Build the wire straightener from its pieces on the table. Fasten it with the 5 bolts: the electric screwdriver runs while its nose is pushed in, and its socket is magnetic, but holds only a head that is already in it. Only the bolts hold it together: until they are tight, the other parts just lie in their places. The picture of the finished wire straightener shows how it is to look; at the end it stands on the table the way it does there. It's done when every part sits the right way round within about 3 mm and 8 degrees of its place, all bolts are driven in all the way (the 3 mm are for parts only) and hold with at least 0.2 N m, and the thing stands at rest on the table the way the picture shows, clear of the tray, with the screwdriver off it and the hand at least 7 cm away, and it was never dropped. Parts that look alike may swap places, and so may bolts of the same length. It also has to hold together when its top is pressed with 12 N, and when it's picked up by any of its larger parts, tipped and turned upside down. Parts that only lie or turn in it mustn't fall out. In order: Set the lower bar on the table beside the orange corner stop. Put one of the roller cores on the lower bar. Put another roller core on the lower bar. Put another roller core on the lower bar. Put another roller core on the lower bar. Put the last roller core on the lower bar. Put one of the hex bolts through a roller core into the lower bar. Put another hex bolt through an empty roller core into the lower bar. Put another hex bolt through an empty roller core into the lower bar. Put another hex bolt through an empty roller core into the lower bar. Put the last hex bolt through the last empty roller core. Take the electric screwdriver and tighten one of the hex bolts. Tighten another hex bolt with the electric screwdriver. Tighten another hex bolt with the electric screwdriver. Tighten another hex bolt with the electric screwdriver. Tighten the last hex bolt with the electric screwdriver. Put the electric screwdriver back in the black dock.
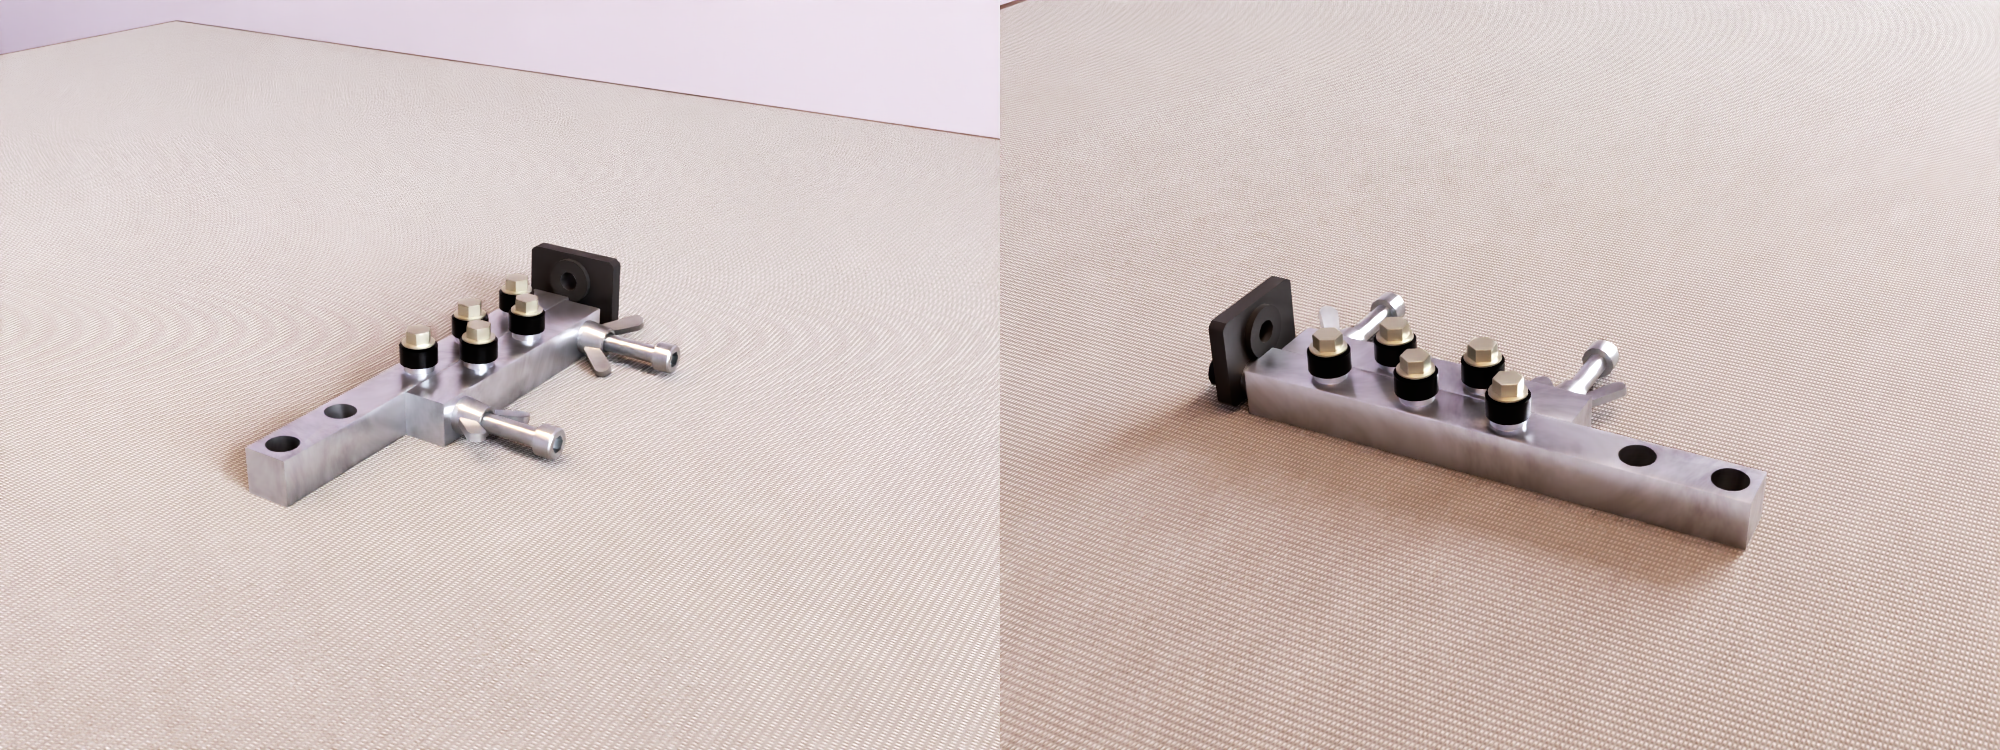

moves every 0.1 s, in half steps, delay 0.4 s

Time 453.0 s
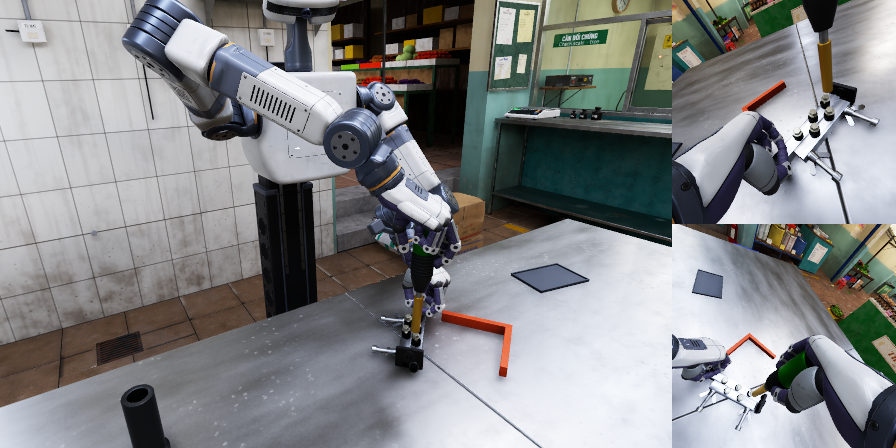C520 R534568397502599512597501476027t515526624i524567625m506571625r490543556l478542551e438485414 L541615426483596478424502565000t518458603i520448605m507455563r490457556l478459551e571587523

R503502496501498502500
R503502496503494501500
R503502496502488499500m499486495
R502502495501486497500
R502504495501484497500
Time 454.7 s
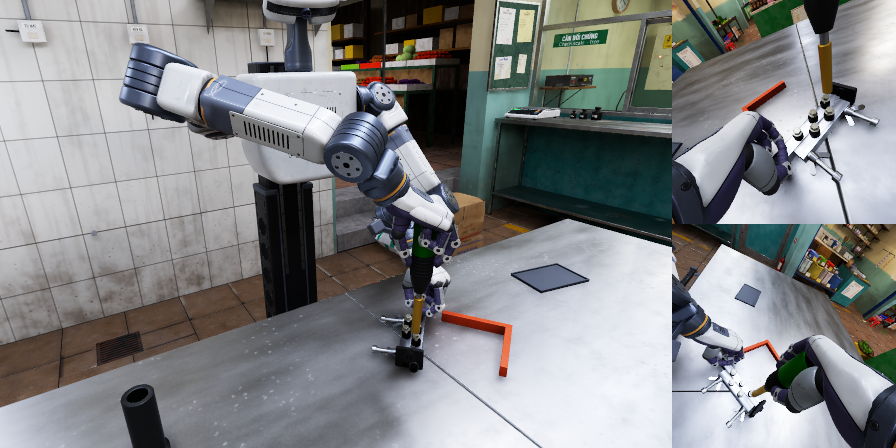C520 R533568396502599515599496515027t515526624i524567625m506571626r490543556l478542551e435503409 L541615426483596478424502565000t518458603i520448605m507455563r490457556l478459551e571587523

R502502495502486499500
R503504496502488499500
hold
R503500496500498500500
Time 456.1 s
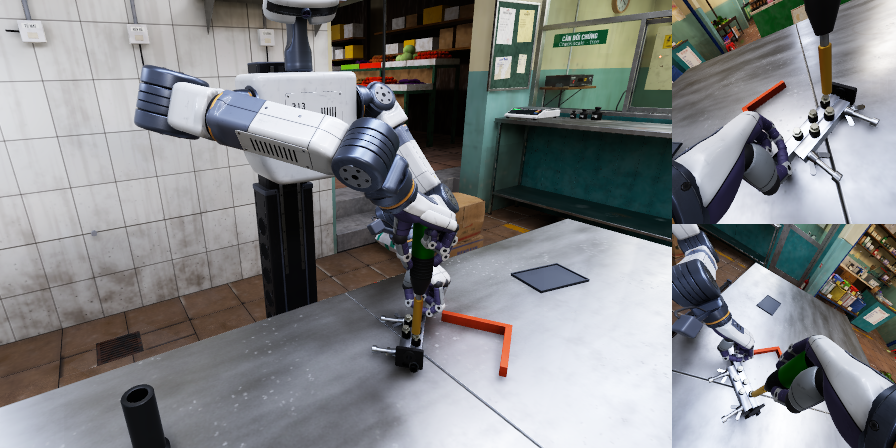C520 R533569396500599516593494536027t515526624i524567625m506571626r490543556l478542551e439508408 L541615426483596478424502565000t518458603i520448605m507455563r490457556l478459551e571587523

hold
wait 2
Rt502524492
hold
hold
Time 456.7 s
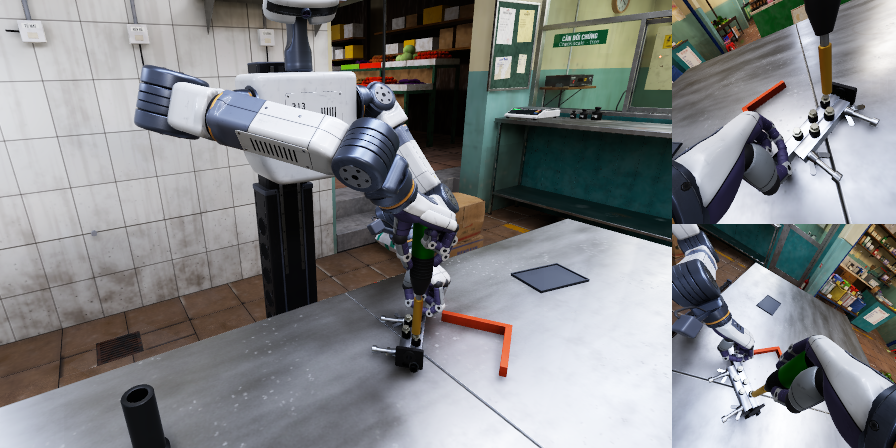C520 R533569396500599516593494536027t515526624i524567625m506571626r490543556l478542551e439508408 L541615426483596478424502565000t518458603i520448605m507455563r490457556l478459551e571587523

hold
hold
hold
hold
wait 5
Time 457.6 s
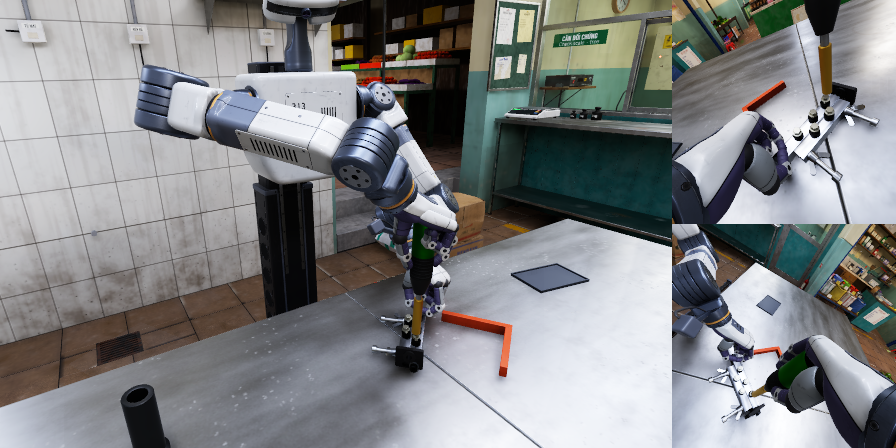C520 R533569396500599516593494536027t515526624i524567625m506571626r490543556l478542551e439508408 L541615426483596478424502565000t518458603i520448605m507455563r490457556l478459551e571587523

hold
hold
hold
hold
hold
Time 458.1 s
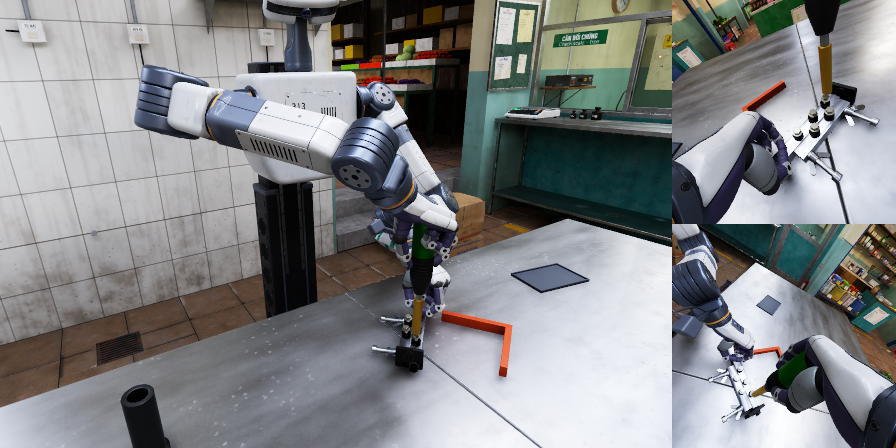C520 R533569396500599516593494536027t515526624i524567625m506571626r490543556l478542551e439508408 L541615426483596478424502565000t518458603i520448605m507455563r490457556l478459551e571587523

hold
hold
hold
hold
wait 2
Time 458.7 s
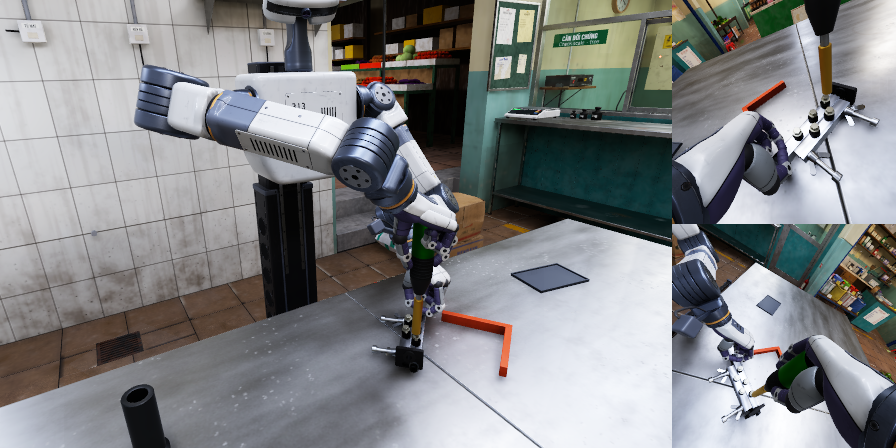C520 R533569396500599516593494536027t515526624i524567625m506571626r490543556l478542551e439508408 L541615426483596478424502565000t518458603i520448605m507455563r490457556l478459551e571587523

hold
hold
Rm500485494
hold
hold
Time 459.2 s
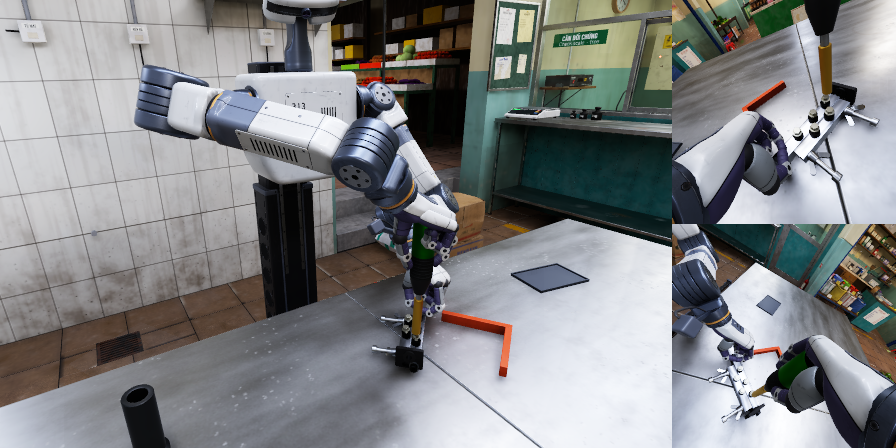C520 R533569396500599516593494536027t515526624i524567625m506571626r490543556l478542551e439508408 L541615426483596478424502565000t518458603i520448605m507455563r490457556l478459551e571587523

Rm500486495
hold
hold
hold
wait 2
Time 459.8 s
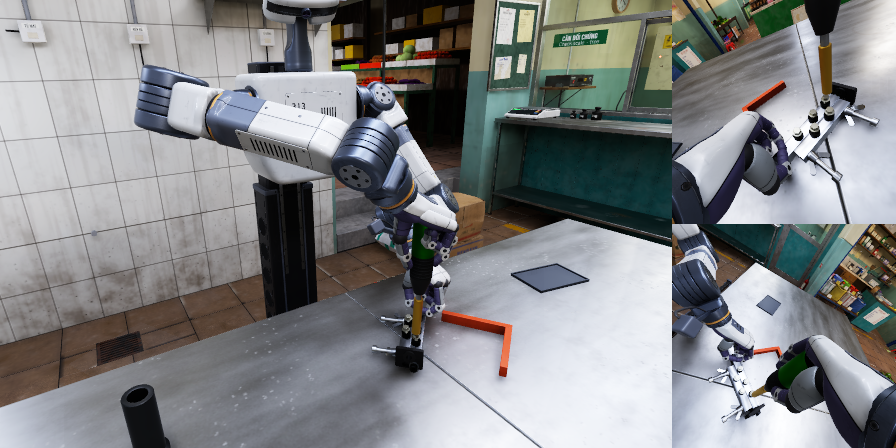C520 R533569396500599516593494536027t515526624i524567625m506570626r490543556l478542551e439508408 L541615426483596478424502565000t518458603i520448605m507455563r490457556l478459551e571587523

hold
hold
hold
hold
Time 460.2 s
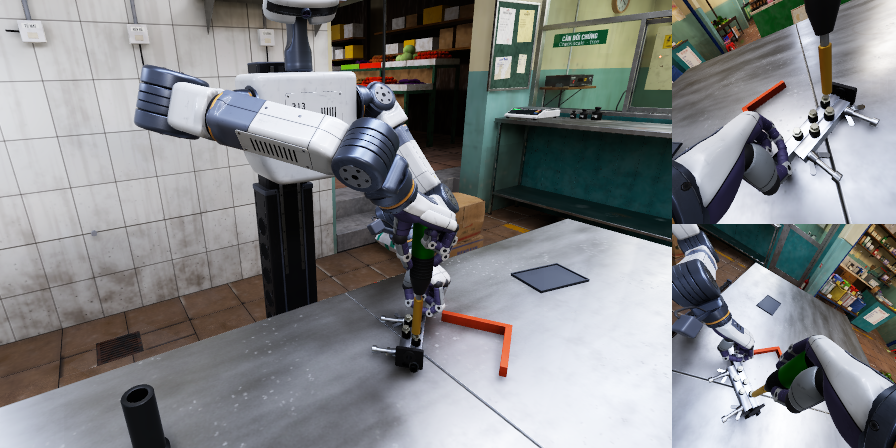C520 R533569396500599516593494536027t515526624i524567625m506570626r490543556l478542551e439508408 L541615426483596478424502565000t518458603i520448605m507455563r490457556l478459551e571587523

hold
hold
hold
hold
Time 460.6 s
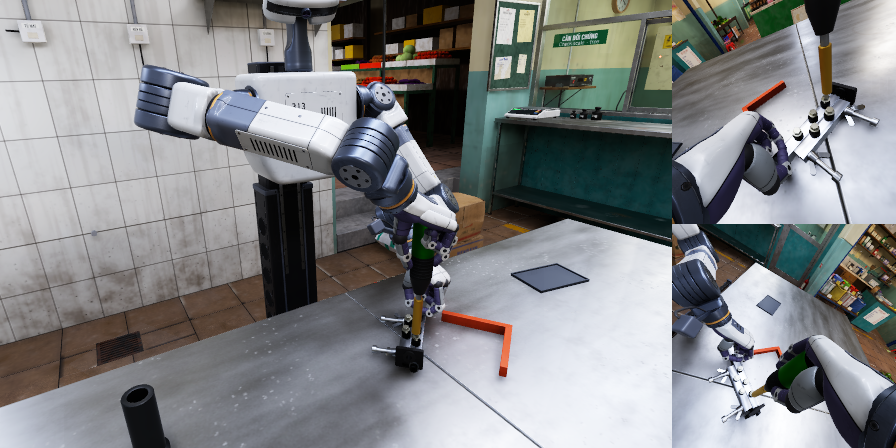C520 R533569396500599516593494536027t515526624i524567625m506570626r490543556l478542551e439508408 L541615426483596478424502565000t518458603i520448605m507455563r490457556l478459551e571587523

hold
hold
hold
hold
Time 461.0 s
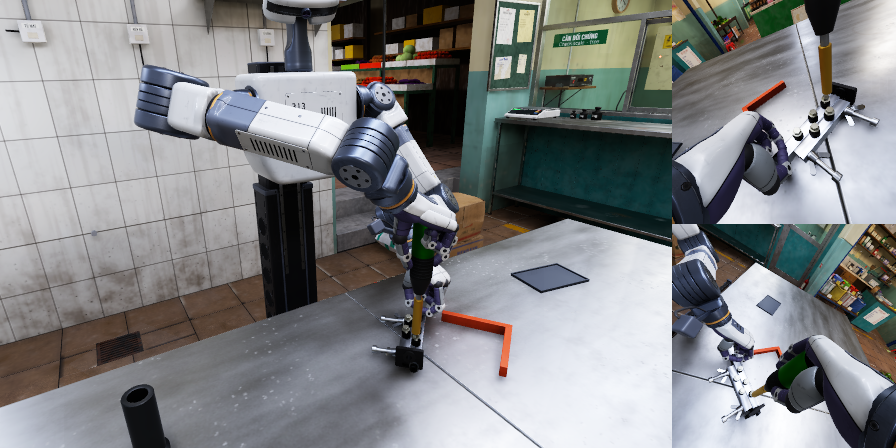C520 R533569396500599516593494536027t515526624i524567625m506570626r490543556l478542551e439508408 L541615426483596478424502565000t518458603i520448605m507455563r490457556l478459551e571587523

hold
hold
hold
hold
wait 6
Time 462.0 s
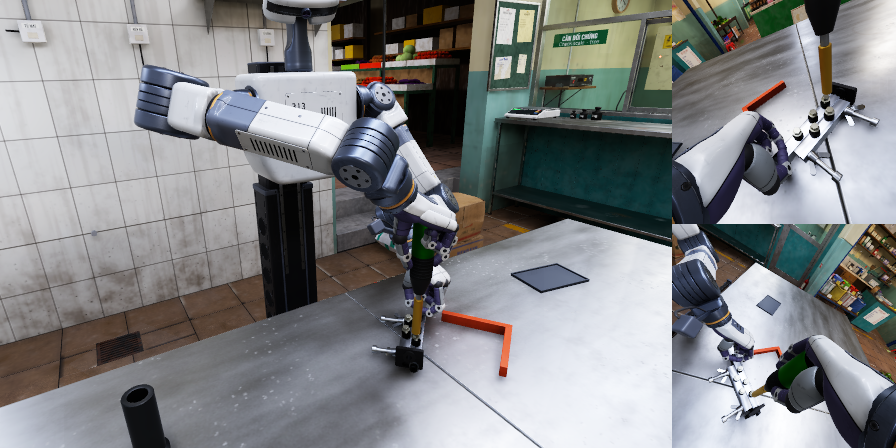C520 R533569396500599516593494536027t515526624i524567625m506570626r490543556l478542551e439508408 L541615426483596478424502565000t518458603i520448605m507455563r490457556l478459551e571587523

hold
hold
hold
hold
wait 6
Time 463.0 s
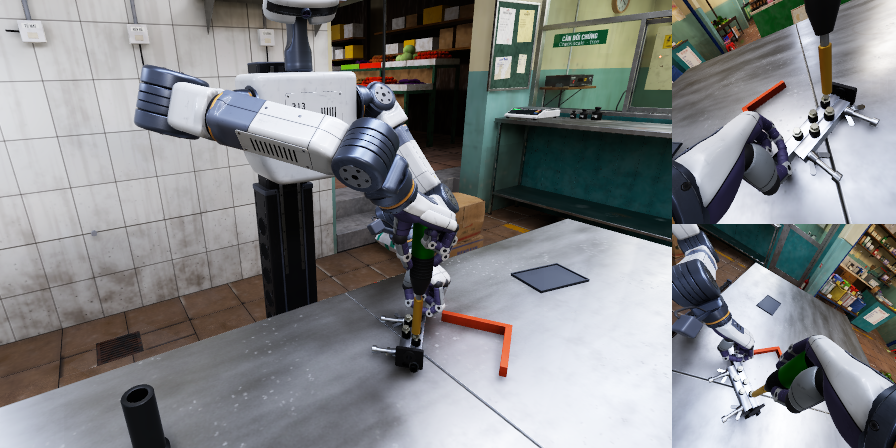C520 R533569396500599516593494536027t515526624i524567625m506570626r490543556l478542551e439508408 L541615426483596478424502565000t518458603i520448605m507455563r490457556l478459551e571587523

R504502498
R506504499
R507506501
R506508499
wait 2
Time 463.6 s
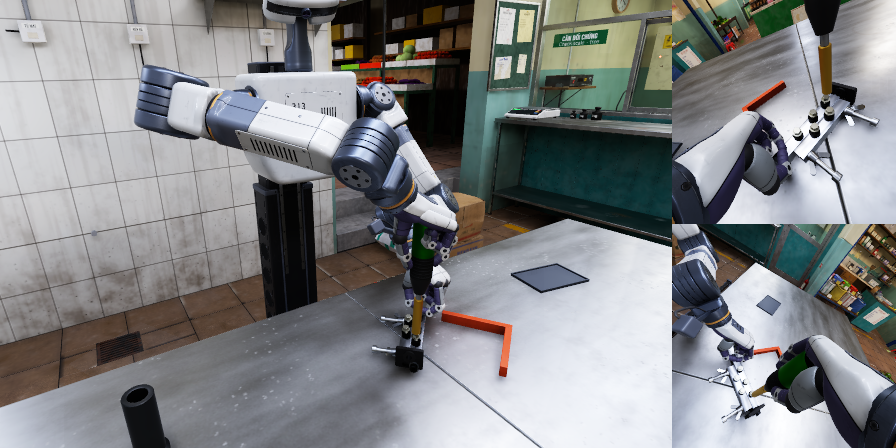C520 R533569396500599516593494536027t515526624i524567625m506570626r490543556l478542551e439508408 L541615426483596478424502565000t518458603i520448605m507455563r490457556l478459551e571587523

hold
hold
hold
hold
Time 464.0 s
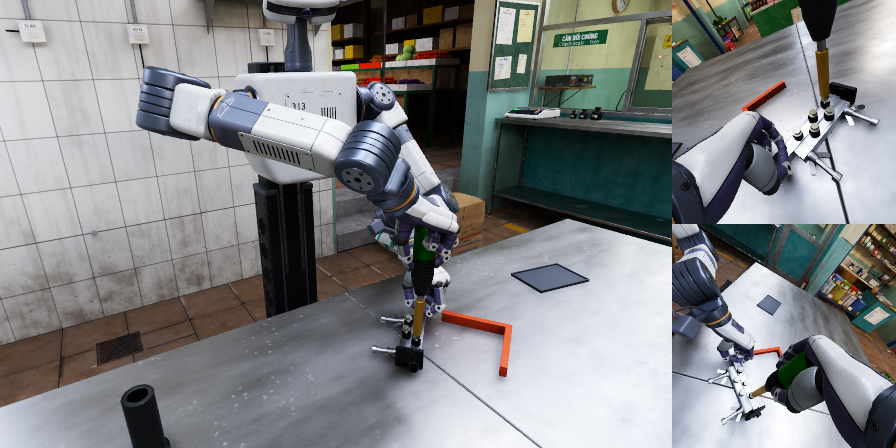C520 R534570397500599516593494536027t515526624i524567625m506570626r490543556l478542551e439508408 L541615426483596478424502565000t518458603i520448605m507455563r490457556l478459551e571587523

hold
hold
hold
hold
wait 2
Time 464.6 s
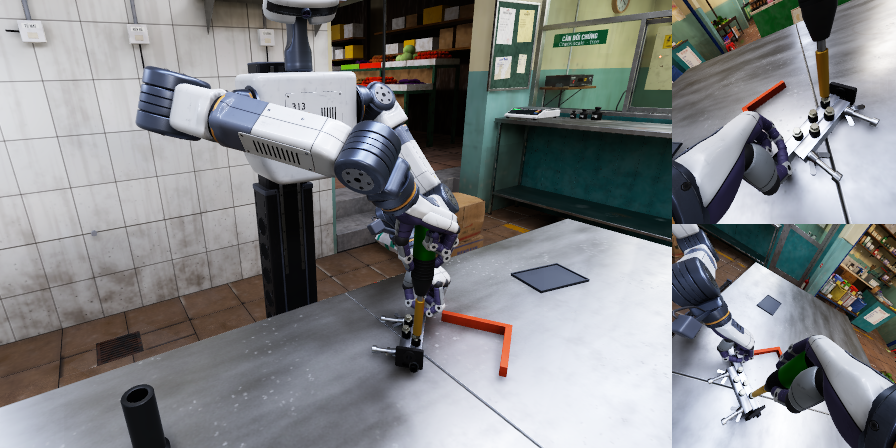C520 R534570397500599516593494536027t515526624i524567625m506570626r490543556l478542551e439508408 L541615426483596478424502565000t518458603i520448605m507455563r490457556l478459551e571587523

Ri498489496
R502504495
R500506496
R500506496i498489497
R500506496
hold
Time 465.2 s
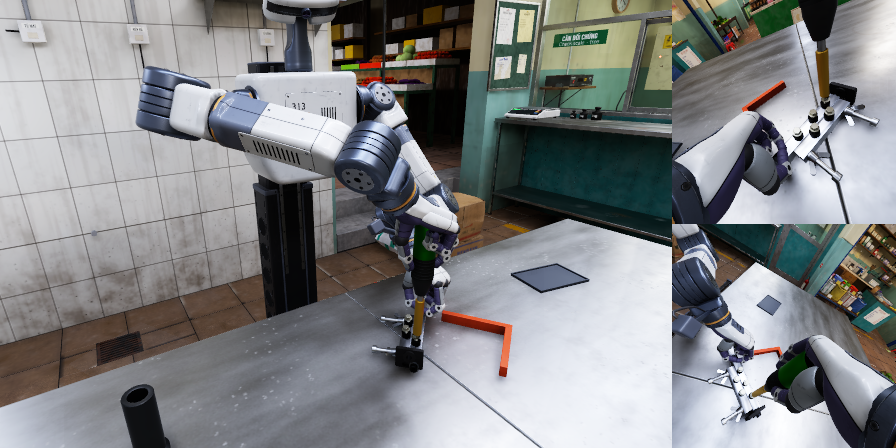C520 R534570397500599516593494536027t515526624i524567625m506570626r490543556l478542551e439508408 L541615426483596478424502565000t518458603i520448605m507455563r490457556l478459551e571587523

R503506496
R502506499498500501500t502524492
R501504502496500500500
R502504504496500500500
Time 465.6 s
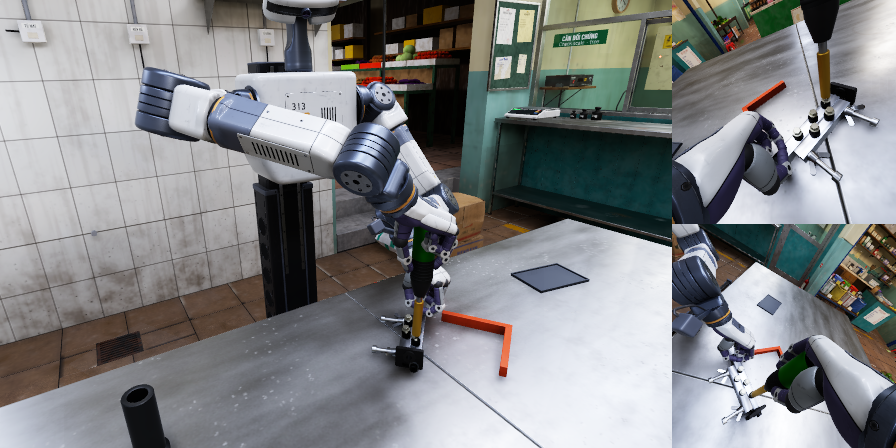C520 R533570397500599516593494536027t515526624i524567625m506570626r490543556l478542551e439508408 L541615426483596478424502565000t518458603i520448605m507455563r490457556l478459551e571587523

R502506504496500500500
R502506504496500500500
R502504504496500500500
R503504505495500498500
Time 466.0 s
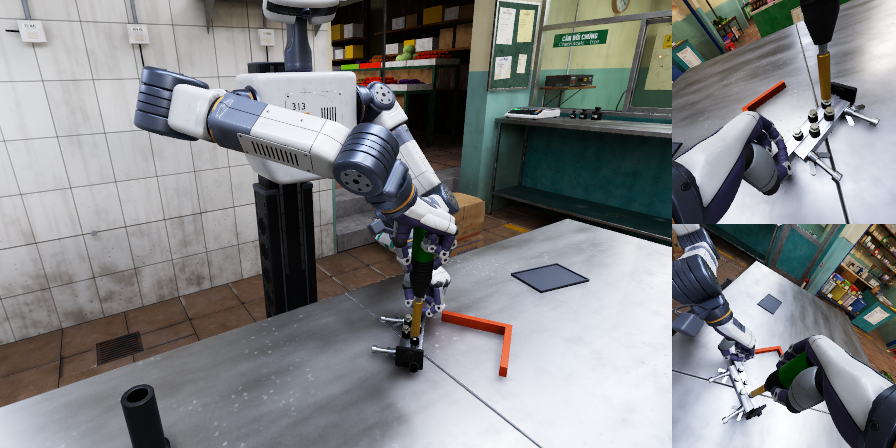C520 R533571398500599514593495536027t515526624i524567625m506570626r490543556l478542551e438507408 L541615426483596478424502565000t518458603i520448605m507455563r490457556l478459551e571587523

R503504505495500498500t501524492
hold
R503504496498500501500
R504504495
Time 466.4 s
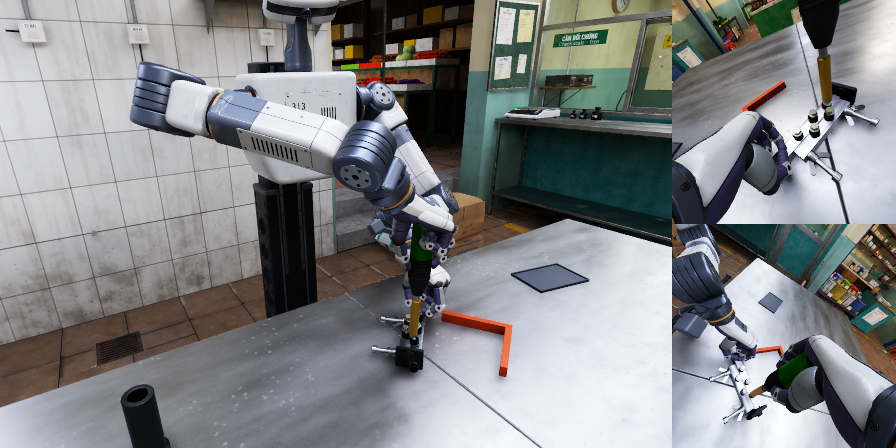C520 R533571399500599511593496536027t516526624i524567625m506570626r490543556l478542551e437506408 L541615426483596478424502565000t518458603i520448605m507455563r490457556l478459551e571587523

hold
Rt500524492
hold
Re494520497
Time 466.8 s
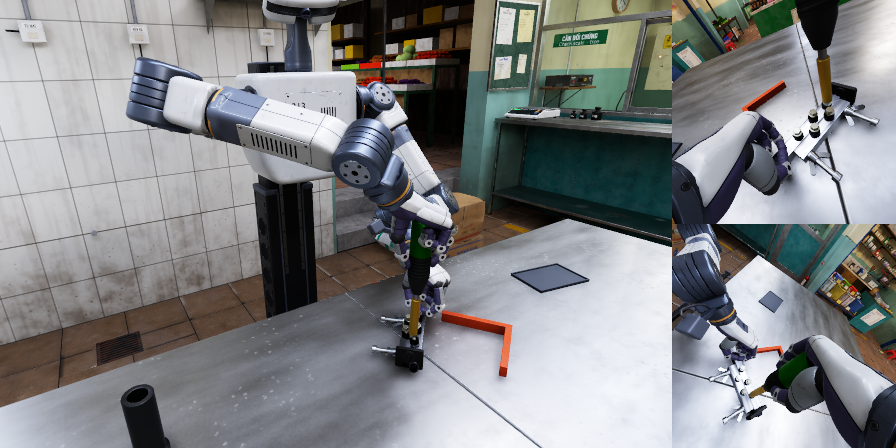C520 R533571400500600508593497536027t516526624i524567625m506570626r490543556l478542551e437505408 L541615426483596478424502565000t518458603i520448605m507455563r490457556l478459551e571587523

hold
hold
hold
hold
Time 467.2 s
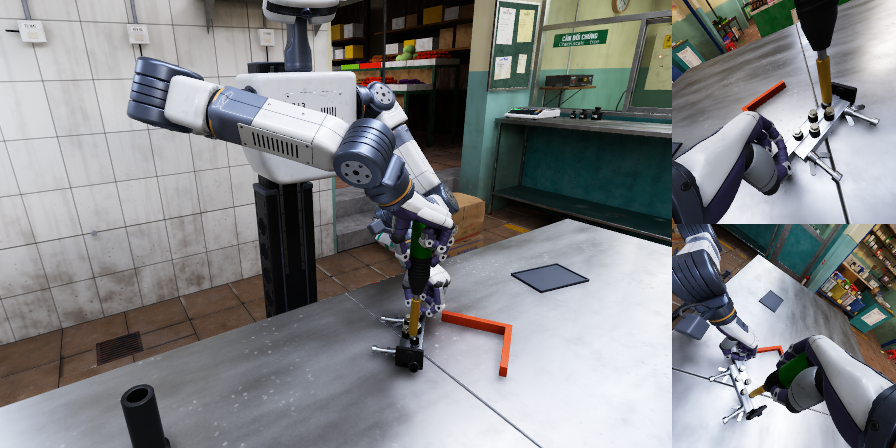C520 R533571400500600508593497536027t516526624i524567625m506570626r490543556l478542551e436507408 L541615426483596478424502565000t518458603i520448605m507455563r490457556l478459551e571587523

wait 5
Rt499524492m500485494
hold
hold
hold
hold
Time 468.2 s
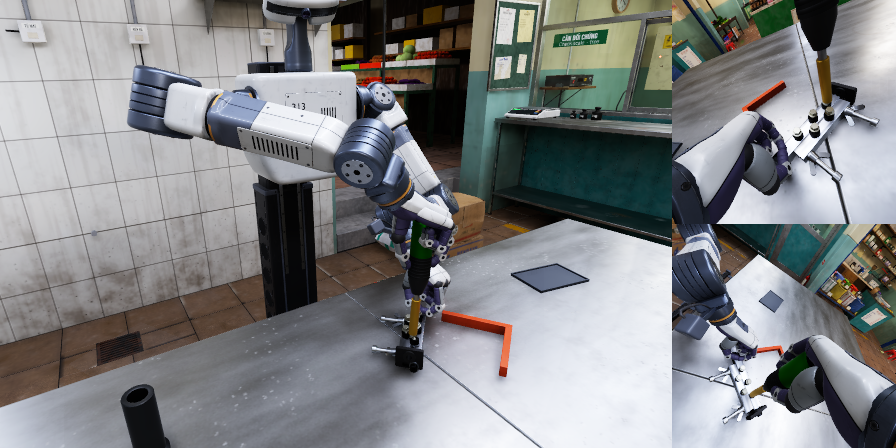C520 R533571400500600508593497536027t515526624i524567625m506570626r490543556l478542551e436508408 L541615426483596478424502565000t518458603i520448605m507455563r490457556l478459551e571587523

hold
hold
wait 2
Ri498489497
hold
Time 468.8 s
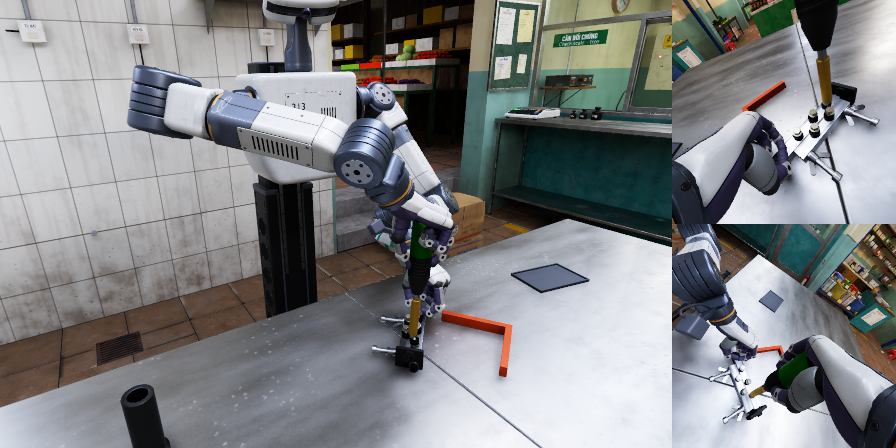C520 R533571400500600508593497536027t515526624i524567625m506570626r490543556l478542551e436508408 L541615426483596478424502565000t518458603i520448605m507455563r490457556l478459551e571587523

hold
hold
hold
hold
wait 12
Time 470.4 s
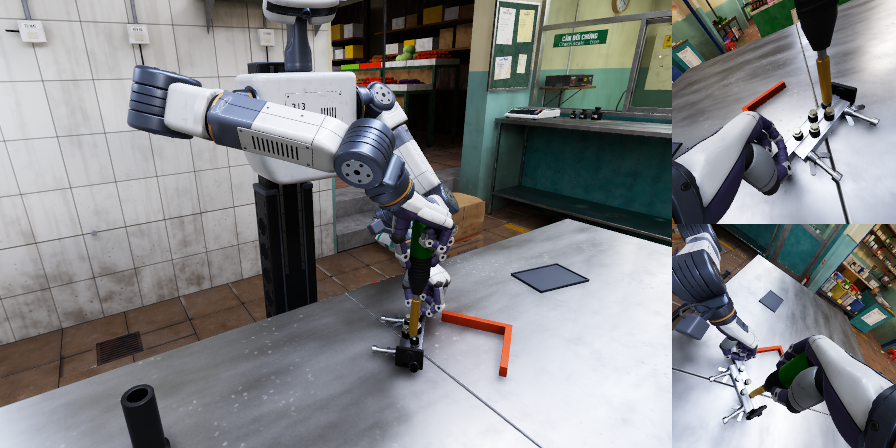C520 R533571400500600508593497536027t515526624i524567625m506570626r490543556l478542551e436508408 L541615426483596478424502565000t518458603i520448605m507455563r490457556l478459551e571587523

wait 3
R503504494
R507504492
R509504491t499524492
R508504489
R508506489
hold
R506506494t499522493i498488497m500484494
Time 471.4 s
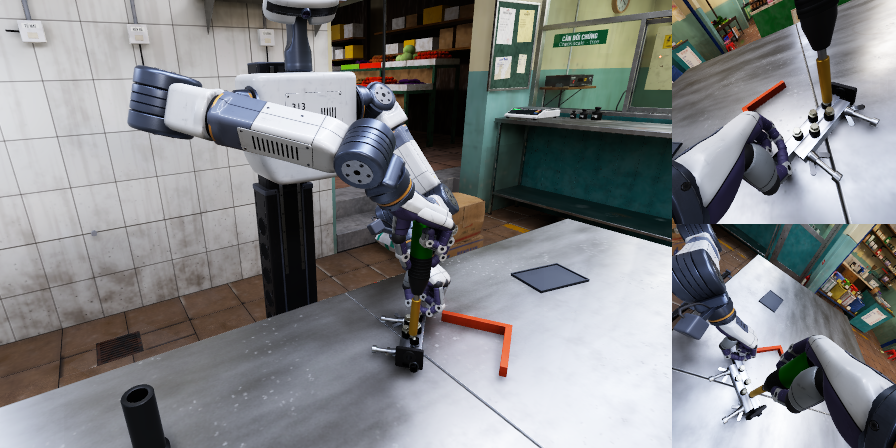C520 R534571400500600509593497536027t515526624i524567625m506570626r490543556l478542551e437508408 L541615426483596478424502565000t518458603i520448605m507455563r490457556l478459551e571587523

Rt502522493i499489497 L501532502
hold
Rt503523493
Rt504523492
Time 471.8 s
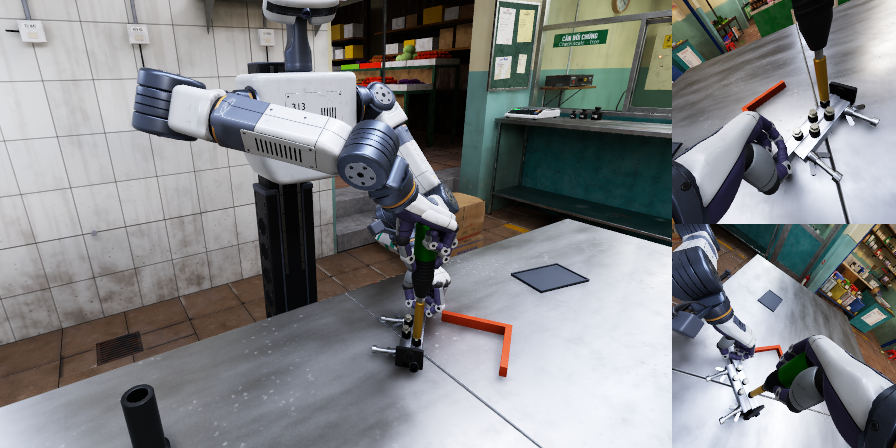C520 R534571399500600509593497536023t513530623i523565625m507570625r490544556l478541551e438508408 L541615426483596478424501565000t518457603i520449605m507455563r490457556l479459551e571587523

hold
Rm498484494
hold
hold
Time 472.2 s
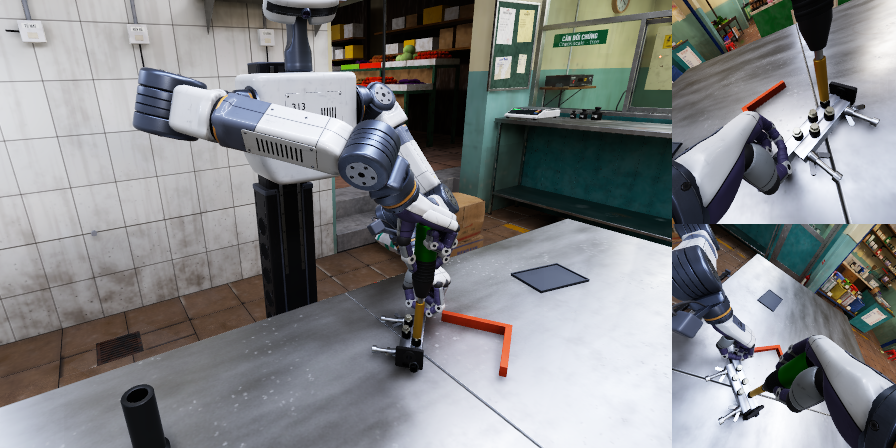C520 R535571399500600508593497536023t512529623i524564625m508569625r490544556l478542551e438508408 L541615426483596478424502565000t518457603i520449605m507455563r490457556l479459551e571587523

Rt504522493
hold
Rt504523492
hold
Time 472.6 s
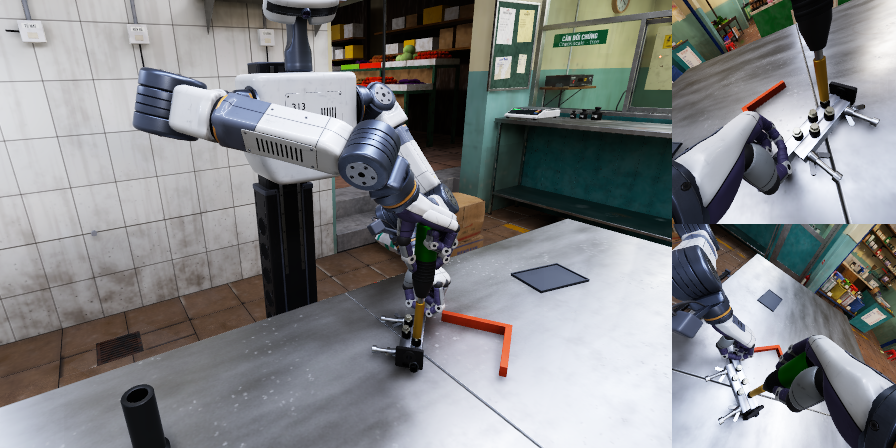C520 R535571399500600508593497536022t513529623i524564625m507569626r490544556l478542551e438508408 L541615426483596478424502565000t518457603i520449605m507455563r490457556l479459551e571587523

hold
hold
hold
hold
